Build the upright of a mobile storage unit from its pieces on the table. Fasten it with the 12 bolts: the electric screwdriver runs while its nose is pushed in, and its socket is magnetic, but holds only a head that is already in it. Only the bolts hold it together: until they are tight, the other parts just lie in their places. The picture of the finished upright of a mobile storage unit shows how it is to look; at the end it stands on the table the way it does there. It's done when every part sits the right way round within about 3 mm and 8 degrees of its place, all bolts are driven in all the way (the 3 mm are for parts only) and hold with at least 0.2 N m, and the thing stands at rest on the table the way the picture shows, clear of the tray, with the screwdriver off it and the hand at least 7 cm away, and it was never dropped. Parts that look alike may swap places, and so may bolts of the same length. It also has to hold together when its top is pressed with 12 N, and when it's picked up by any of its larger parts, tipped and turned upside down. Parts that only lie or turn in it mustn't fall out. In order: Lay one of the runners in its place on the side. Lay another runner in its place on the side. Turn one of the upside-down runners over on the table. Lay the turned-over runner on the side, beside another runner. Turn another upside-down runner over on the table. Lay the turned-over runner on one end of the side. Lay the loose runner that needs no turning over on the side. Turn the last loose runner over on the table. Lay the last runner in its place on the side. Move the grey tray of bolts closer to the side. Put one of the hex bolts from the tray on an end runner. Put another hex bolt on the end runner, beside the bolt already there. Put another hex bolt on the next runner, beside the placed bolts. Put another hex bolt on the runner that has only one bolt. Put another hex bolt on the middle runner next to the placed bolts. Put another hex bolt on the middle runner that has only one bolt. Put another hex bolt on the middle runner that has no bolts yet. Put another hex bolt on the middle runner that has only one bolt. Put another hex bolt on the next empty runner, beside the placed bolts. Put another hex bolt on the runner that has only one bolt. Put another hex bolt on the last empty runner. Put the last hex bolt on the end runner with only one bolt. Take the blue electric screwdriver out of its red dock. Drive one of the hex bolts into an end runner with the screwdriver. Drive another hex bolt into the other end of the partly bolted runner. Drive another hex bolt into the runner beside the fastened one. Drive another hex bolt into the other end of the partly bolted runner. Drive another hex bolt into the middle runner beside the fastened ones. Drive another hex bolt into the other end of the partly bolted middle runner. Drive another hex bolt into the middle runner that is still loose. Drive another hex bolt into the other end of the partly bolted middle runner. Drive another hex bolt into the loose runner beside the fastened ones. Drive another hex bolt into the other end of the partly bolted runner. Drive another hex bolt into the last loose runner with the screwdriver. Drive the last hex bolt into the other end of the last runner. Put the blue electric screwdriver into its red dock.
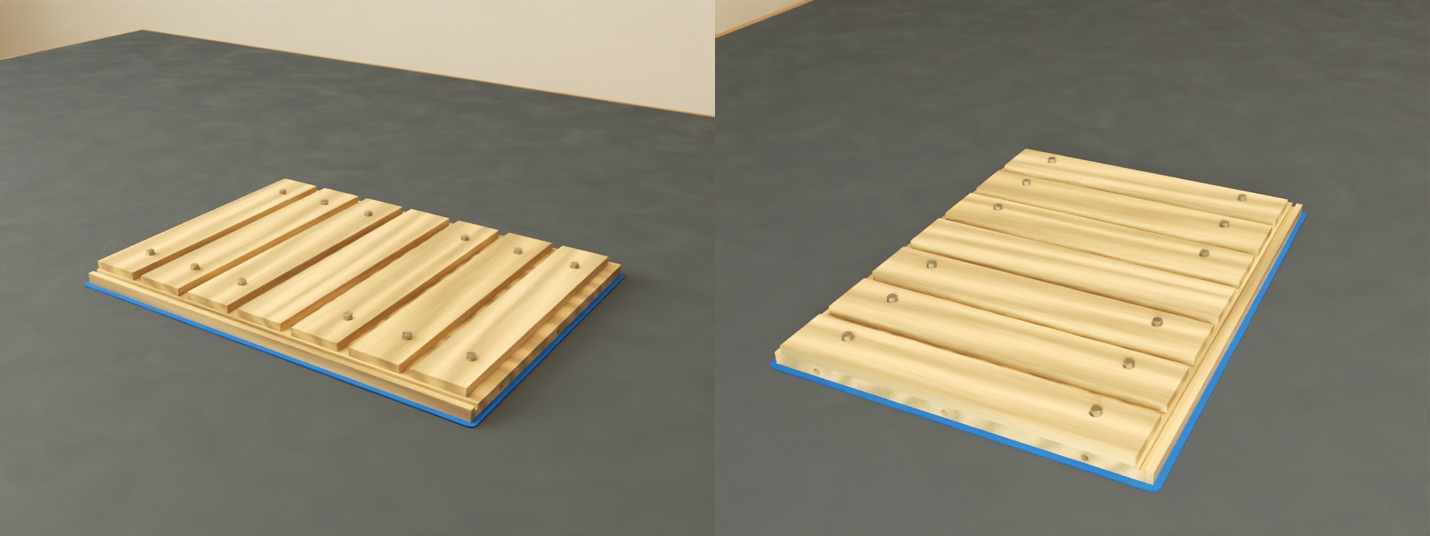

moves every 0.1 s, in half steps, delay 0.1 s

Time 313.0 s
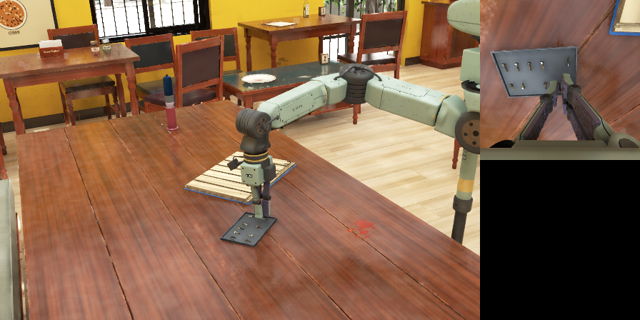C523 R508660545503600498550500586006e580591597

R523488583502500502500e548496549
R526498597503500503500
R526502599505502503500
R527498601505502503500
